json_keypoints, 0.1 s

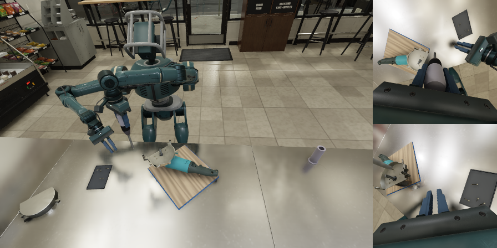R 449 -211 906, 41 48 -77, 52 -82 -23, 12. L 473 -89 1110, 1 0 -100, -63 -77 0, 38. Base. Camera 1075 204 1618, -75 -2 -67, 2 100 -6
{"right": {"points": [399.5, -268.8, 998.5, 440.7, -198.1, 909.2, 457.5, -224.4, 901.9]}, "left": {"points": [471.9, -89.1, 1230.0, 454.6, -111.7, 1109.9, 491.1, -67.0, 1110.1]}, "base": [0.0, 0.0, 0.000]}

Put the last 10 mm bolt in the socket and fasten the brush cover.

{"right": {"points": [428.0, -289.0, 1002.9, 447.1, -224.7, 901.9, 459.8, -255.5, 890.8]}, "left": {"points": [461.5, -40.8, 1236.0, 455.6, -48.9, 1116.0, 468.3, -33.4, 1116.1]}, "base": [0.0, 0.2, 0.000]}
